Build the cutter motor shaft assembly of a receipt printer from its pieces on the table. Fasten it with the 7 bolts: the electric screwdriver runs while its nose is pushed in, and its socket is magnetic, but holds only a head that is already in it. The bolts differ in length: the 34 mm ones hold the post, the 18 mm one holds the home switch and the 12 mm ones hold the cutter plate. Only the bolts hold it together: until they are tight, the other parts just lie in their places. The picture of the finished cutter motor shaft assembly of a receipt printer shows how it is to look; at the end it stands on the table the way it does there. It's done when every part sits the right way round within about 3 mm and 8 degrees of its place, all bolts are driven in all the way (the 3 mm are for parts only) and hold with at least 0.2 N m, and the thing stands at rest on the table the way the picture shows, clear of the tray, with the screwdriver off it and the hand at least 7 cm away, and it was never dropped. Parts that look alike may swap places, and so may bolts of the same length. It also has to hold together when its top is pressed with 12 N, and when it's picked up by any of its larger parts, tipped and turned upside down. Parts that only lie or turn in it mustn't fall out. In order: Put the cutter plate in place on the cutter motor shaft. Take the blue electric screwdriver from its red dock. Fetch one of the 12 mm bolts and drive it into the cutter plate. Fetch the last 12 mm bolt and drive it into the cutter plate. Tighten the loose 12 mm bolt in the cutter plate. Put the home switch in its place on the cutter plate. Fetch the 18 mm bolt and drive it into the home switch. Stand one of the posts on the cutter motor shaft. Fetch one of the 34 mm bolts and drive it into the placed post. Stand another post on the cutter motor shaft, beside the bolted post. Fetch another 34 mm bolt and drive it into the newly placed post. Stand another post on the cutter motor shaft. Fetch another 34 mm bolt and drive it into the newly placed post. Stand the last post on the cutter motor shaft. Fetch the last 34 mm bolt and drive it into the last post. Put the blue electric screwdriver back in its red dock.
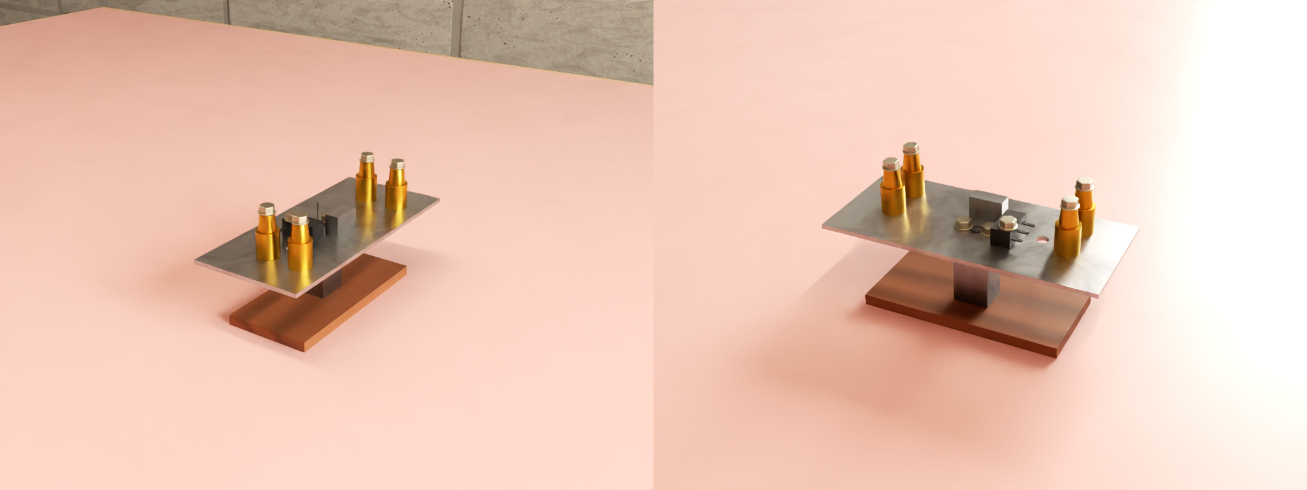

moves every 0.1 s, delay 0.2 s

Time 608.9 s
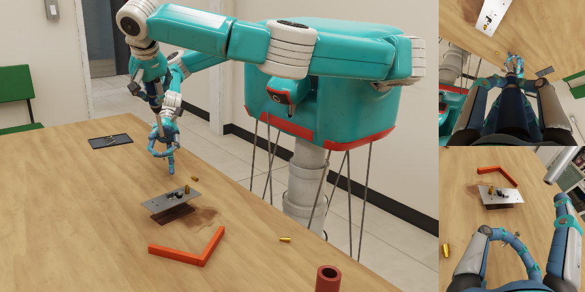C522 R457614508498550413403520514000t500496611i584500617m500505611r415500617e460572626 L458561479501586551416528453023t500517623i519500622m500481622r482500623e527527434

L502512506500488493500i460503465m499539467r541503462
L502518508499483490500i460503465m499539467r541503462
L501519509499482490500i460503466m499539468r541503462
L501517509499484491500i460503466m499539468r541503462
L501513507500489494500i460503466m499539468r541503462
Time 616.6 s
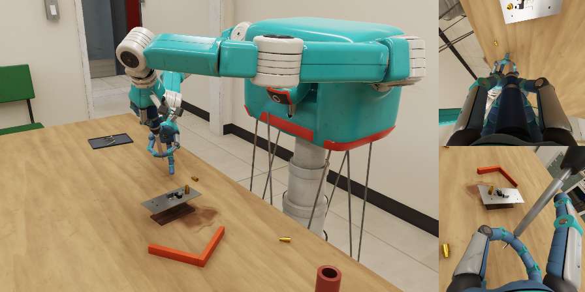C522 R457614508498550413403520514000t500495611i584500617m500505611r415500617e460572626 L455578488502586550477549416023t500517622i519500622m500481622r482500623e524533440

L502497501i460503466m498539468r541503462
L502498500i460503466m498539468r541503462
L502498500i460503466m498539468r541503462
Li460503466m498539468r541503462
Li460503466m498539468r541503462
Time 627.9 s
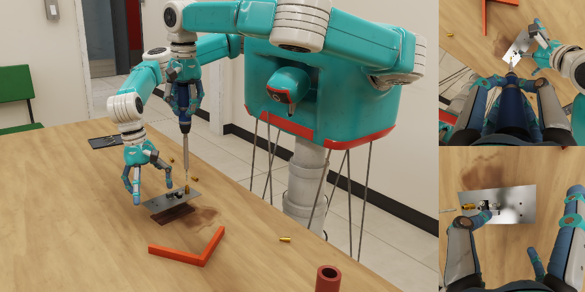C522 R453621475523597496404523514086t500450623i596500608m500550623r403500608e454557548 L476570479499600501415500447023t500517622i519500622m500481622r482500623e532515431

Li460504466m498538469r542503461
Li460504466m498538469r542503461
Li460504466m498538469r542503461
Li460504466m498538469r542503461
Li460504466m498538469r542503461
Li460504466m498538469r542503461
Li460504466m498538469r542503461
Li460504466m498538469r542503461
Li460504466m498538469r542503461
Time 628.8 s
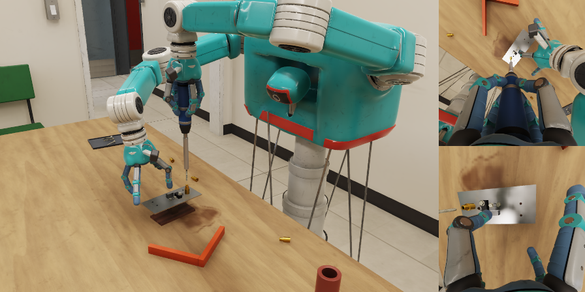C522 R453621475523597496404523514086t500450623i596500608m500550623r403500608e454557548 L476570479499600501415500447023t500517622i519500622m500481622r482500623e532515431

Li460504466m498538469r542503461
Li460504466m498538469r542503461
Li460504466m498538469r542503461
Li460504466m498538469r542503461
Li460504466m498538469r542503461
Li460504466m498538469r542503461
Li460504466m498538469r542503461
Li460504466m498538469r542503461
Li460504466m498538469r542503461
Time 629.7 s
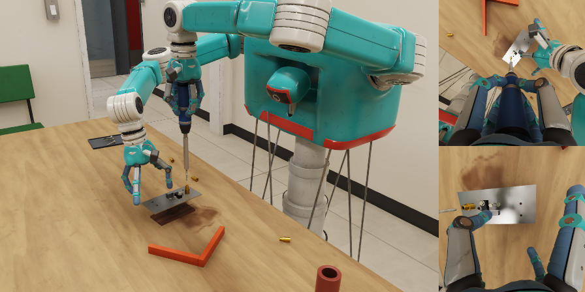C522 R453621475523597496404523514086t500450623i596500608m500550623r403500608e454557548 L476570479499600501415500447023t500517622i519500622m500481622r482500623e532515431

Li460504466m498538469r542503461
Li460504466m498538469r542503461
Li460504466m498538469r542503461
Li460504466m498538469r542503461
Li460504466m498538469r542503461
Li460504466m498538469r542503461
Li460504466m498538469r542503461
Li460504466m498538469r542503461
Li460504466m498538469r542503461
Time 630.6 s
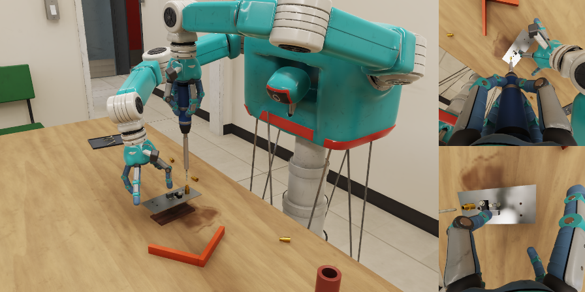C522 R453621475523597496404523514086t500450623i596500608m500550623r403500608e454557548 L476570479499600501415500447023t500517622i519500622m500481622r482500623e532515431

Li460504466m498538469r542503461
Li460504466m498538469r542503461
Li460504466m498538469r542503461
Li460504466m498538469r542503461
Li460504466m498538469r542503461
Li460504466m498538469r542503461
Li460504466m498538469r542503461
Li460504466m498538469r542503461
Li460504466m498538469r542503461
Li460504466m498538469r542503461
Li460504466m498538469r542503461
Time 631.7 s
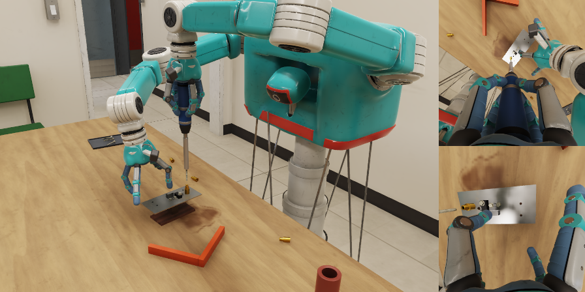C522 R453621475523597496404523514086t500450623i596500608m500550623r403500608e454557548 L476570479499600501415500447023t500517622i519500622m500481622r482500623e532515431

Li460504466m498538469r542503461
Li460504466m498538469r542503461
Li460504466m498538469r542503461
Li460504466m498538469r542503461
Li460504466m498538469r542503461
Li460504466m498538469r542503461
Li460504466m498538469r542503461
Li460504466m498538469r542503461
Li460504466m498538469r542503461
Li460504466m498538469r542503461
Li460504466m498538469r542503461
Li460504465m498538468r542503461
Li460504465m498538468r542503461
L501499500i460504465m498538468r542503461
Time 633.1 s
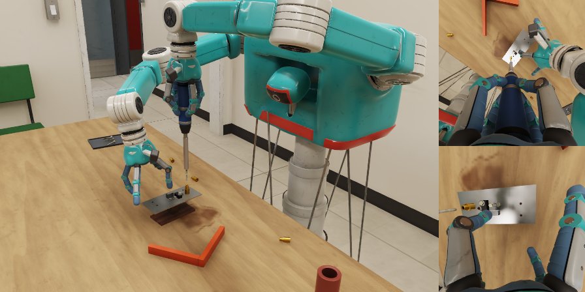C522 R453621475523597496404523514086t500450623i596500608m500550623r403500608e454557548 L476570479499600501415500447023t500517622i519500622m500481622r482500623e532515431

L501501500i461504465m498538468r542503461
L501503499i461504465m498538468r542503461
L501503500i461504466m498538469r542503461
L501502500i460504466m498538469r542503461
L501501501i460504466m498538469r542503461
Li460504466m498538469r542503461
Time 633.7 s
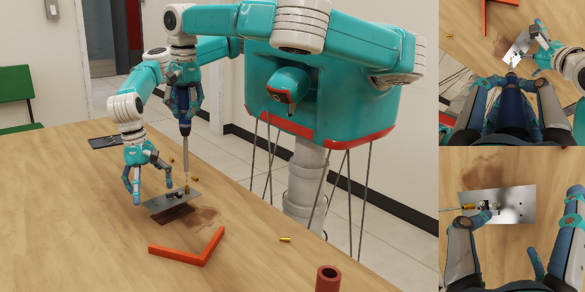C522 R453621475523597496404523514086t500450623i596500608m500550623r403500608e454557548 L476572478499600501415500447023t500517622i519500622m500481622r482500623e532516431

L501499501i460504465m498538469r542503461
L501500501i460504465m498538469r542503461
L501500501i460504465m498538468r542503461
L501501501i461504465m498538468r541503461
L501503501i461504465m498538468r542503461
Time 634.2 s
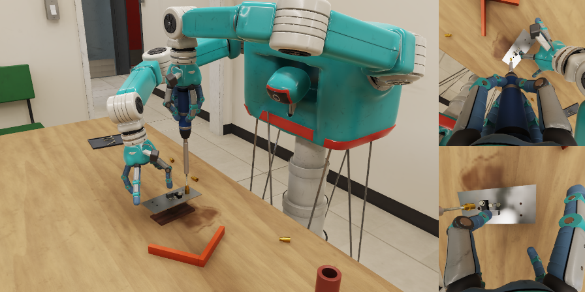C522 R453621475523597496404523514086t500450623i596500608m500550623r403500608e454557548 L476574478499600501415500447023t500517622i519500622m500481622r482500623e532517430

L501504500i461504466m498538469r542503461
L501503500i461504466m498538469r542503461
L502503500i460504466m498538469r542503461
L502503501i460504466m498538469r542503461
L502503501i460504465m498538469r542503461
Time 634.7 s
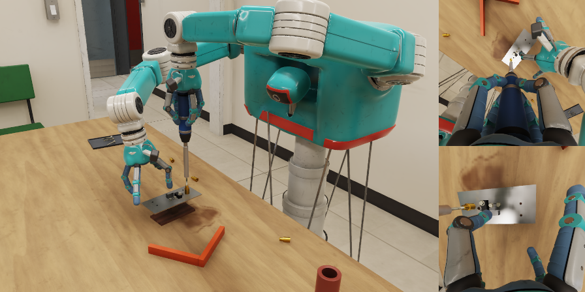C522 R453621475523597496404523514086t500450623i596500608m500550623r403500608e454557548 L476576478499600501415500447023t500517622i519500622m500481622r482500623e531518430

L501503501i460504465m498538469r542503461
L501502501i461504465m498538468r542503461
L501501501i461504465m498538468r542503461
L501500501i461504465m498538469r542503461
L501499500i461504466m498538469r542503461
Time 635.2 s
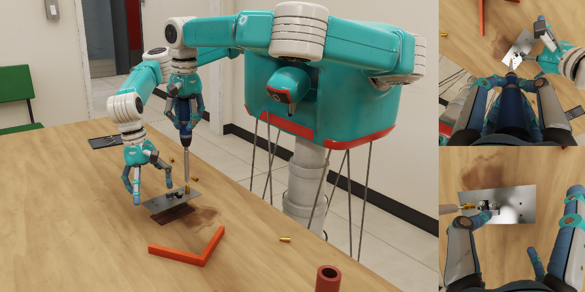C522 R453621475523597496404523514086t500450623i596500608m500550623r403500608e454557548 L477579478499600501415500447023t500517622i519500622m500481622r482500623e531519430

L501499500i461504466m498538469r542503461
Li460504466m498538469r542503461
L501499501i460504466m498538469r542503461
L501499501i460504466m498538469r542503461
L501498501i460504466m498538469r542503461
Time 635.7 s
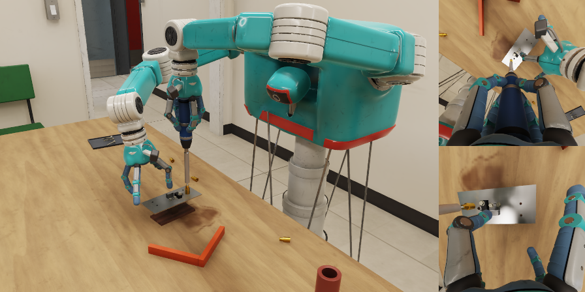C522 R453621475523597496404523514086t500450623i596500608m500550623r403500608e454557548 L477580478499600501415500447023t500517622i519500622m500481622r482500623e531520430

Li460504466m498538469r542503461
Li460504466m498538469r542503461
Li460504466m498538469r542503461
Li460504466m498538469r542503461
Li460504466m498538469r542503461
Li460504466m498538469r542503461
Li460504466m498538469r542503461
Li460504466m498538469r542503461
Li460504466m498538469r542503461
Li460504466m498538469r542503461
Li460504466m498538469r542503461
Li460504466m498538469r542503461
Li460504466m498538469r542503461
Li460504466m498538469r542503461
Li460504466m498538469r542503461
Li460504466m498538469r542503461
Li460504466m498538469r542503461
Li460504466m498538469r542503461
Li460504466m498538469r542503461
Li460504466m498538469r542503461
Li460504466m498538469r542503461
Li460504466m498538469r542503461
Li460504466m498538469r542503461
Li460504466m498538469r542503461
Li460504466m498538469r542503461
Li460504466m498538469r542503461
Li460504466m498538469r542503461
Li460504466m498538469r542503461
Li460504466m498538469r542503461
Li460504466m498538469r542503461
Li460504466m498538469r542503461
Li460504466m498538469r542503461
Li460504466m498538469r542503461
Li460504466m498538469r542503461
Li460504466m498538469r542503461
Li460504466m498538469r542503461
Li460504466m498538469r542503461
Li460504466m498538469r542503461
Li460504466m498538469r542503461
Li460504466m498538469r542503461
Li460504466m498538469r542503461
Li460504466m498538469r542503461
Lt499470479i460504466m498538469r542503461
Li460504466m498538469r542503461
Li460504466m498538469r542503461
Li460504466m498538469r542503461
Li460504465m498538469r542503461
Li460504465m498538469r542503461
Li460504465m498538469r542503461
Li461504465m498538469r542503461
Li461504465m498538469r542503461
L501497500i461504465m498538469r542503461
L501496501i461504466m498538469r542503461
L501495501t499470478i461504465m498538469r542503461
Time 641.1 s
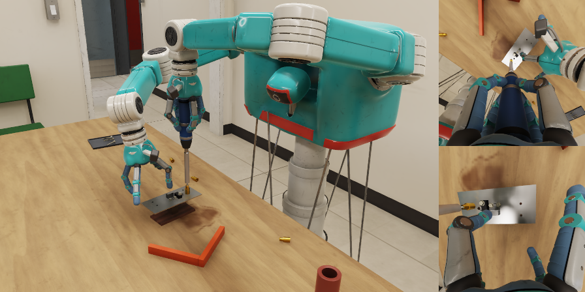C522 R453621475523597496404523514086t500450623i596500608m500550623r403500608e454557548 L477580478499600501415500447023t500517623i519500622m500481622r482500623e531520430

L501495502i460504465m498538469r542503461
Li460504465m498538469r542503461
L501499501i461504466m498538469r542503461
L501500501i461504466m498538469r542504461
L501500501i461504466m498538469r542503461
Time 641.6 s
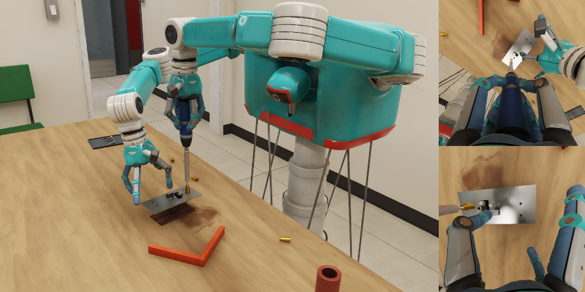C522 R453621475523597496404523514086t500450623i596500608m500550623r403500608e454557548 L477579479499600501415500447023t500517622i519500622m500481622r482500623e531519430

L501499500i460504466m498538469r542503461
L501499500i460504466m498538469r542503461
L501500500i460504466m498538469r542503461
Li461504466m498538469r542504461
L501498501i461504465m498538469r542504461
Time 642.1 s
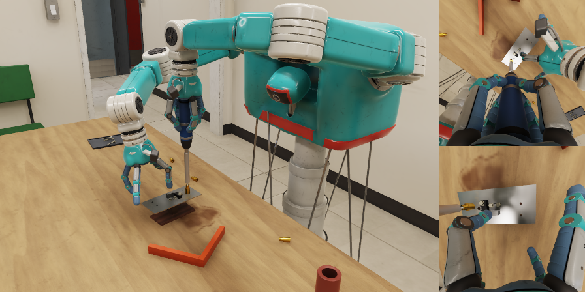C522 R453621475523597496404523514086t500450623i596500608m500550623r403500608e454557548 L477580479499600501415500447023t500517622i519500622m500481622r482500623e531520430

Lt499470479i460504465m498538469r542504461
Li461504465m498538469r542504461
Li461504466m498538469r542504461
Li461504466m498538469r542504461
Li461504466m498538469r542504461
Li460504466m498538469r542504461
Li460504466m498538469r542504461
Li460504466m498538469r542504461
Li461504465m498538469r542504461
L502500501i461504465m498538469r542504461
L502502501i461504465m498538469r542504461
L501504500i461504465m498538469r542504461
Li461504465m498538469r542504461
L501503500i461504465m498538469r541504461
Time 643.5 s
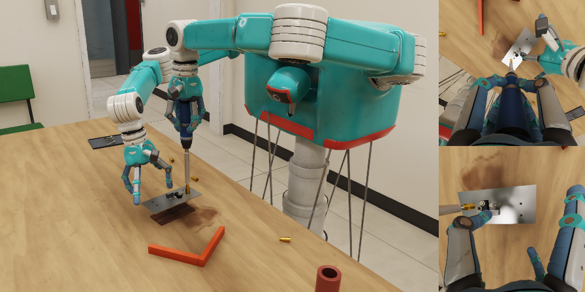C522 R453621475523597496404523514086t500450623i596500608m500550623r403500608e454557548 L477581479499600501416499447023t500517623i519500622m500481622r482500623e531520430

L501503500i461504466m498538469r541504461
L501504501i461504466m498538469r542504461
Li461504466m498538469r541504462
L501504500i460504466m498538469r541504462
L501504500i460504465m498538469r541504461
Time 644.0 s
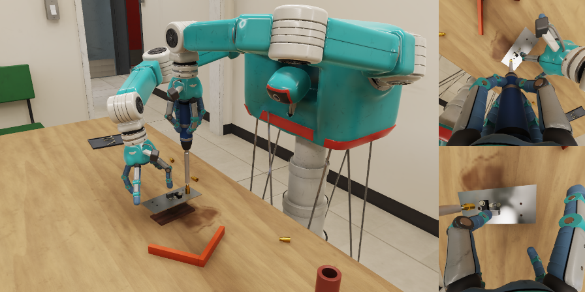C522 R453621476523597496404523514086t500450623i596500608m500550623r403500608e454557548 L477581479499600501415499447023t500517623i519500622m500481622r482500623e531520430

Li460504465m498538469r541504461
L501504500i461504466m498538469r541504462
Li461504466m498538469r541504462
Li461504466m498538469r541504462
Li460504466m498538469r541504462
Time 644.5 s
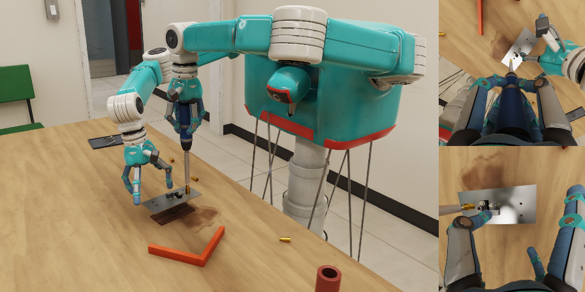C522 R453621476523597496404523514086t500450623i596500608m500550623r403500608e454557548 L477582479499600501415499447023t500517622i519500622m500481622r482500623e531521430

Li460504466m498538469r541504462
Li460504466m498538469r541504462
Li461504466m498538469r541504462
Li461504466m498538469r541504462
L501504500i461504466m498538469r541504462
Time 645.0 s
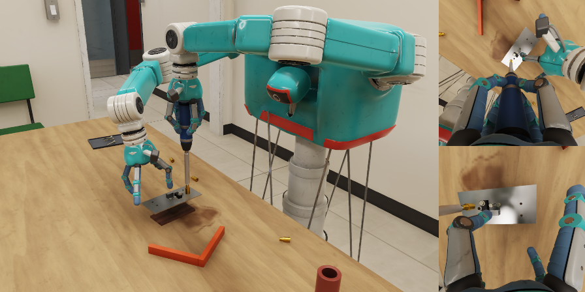C522 R453621476523597496404523514086t500450623i596500608m500550623r403500608e454557548 L477582479499600501415499447023t500517623i519500622m500481622r482500623e531521430

L501507500i460504466m498538469r541504462
L501509501i460504466m498538469r541504462
L502510500i460504466m498538469r541504462
L501511500t500470477m500540467r540500464
L501511500
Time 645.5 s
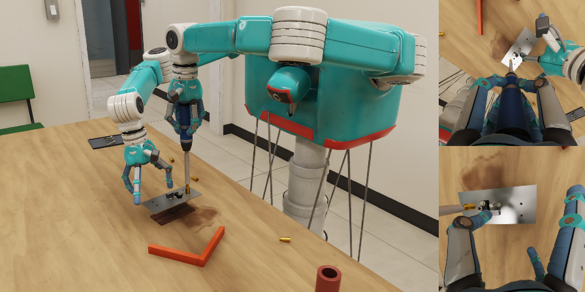C522 R454621476523597496404523514086t500450623i596500608m500550623r403500608e454557548 L477582479499600501415499447023t500517622i519500622m500481622r482500622e531521430

L501512500
hold
hold
L501512499
hold
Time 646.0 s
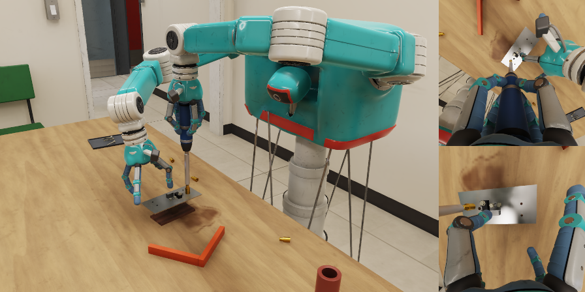C522 R454621476523597496404523514086t500450623i596500608m500550623r403500608e454557548 L477582479499600500416499447023t500517622i519500622m500481622r482500622e531521430

L501513499
hold
hold
L501512500
hold
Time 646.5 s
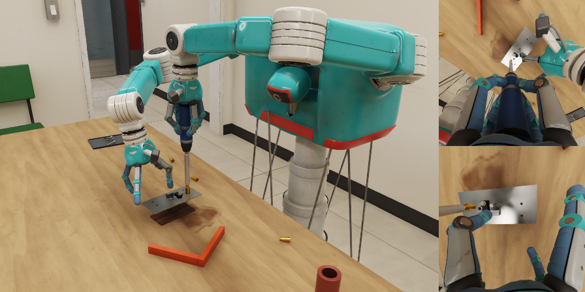C522 R454621476523597496404523514086t500450623i596500608m500550623r403500608e454557548 L477583479499600501415499447023t500517622i519500622m500481622r482500622e531521430

hold
L502512499
hold
L501512500
L501513500
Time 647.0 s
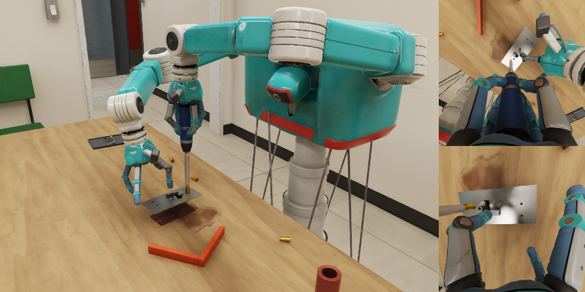C522 R454621476523597496404523514086t500450623i596500608m500550623r403500608e454557548 L477583479498600500416499447023t500517622i519500622m500481622r482500622e531521430

hold
hold
hold
hold
hold
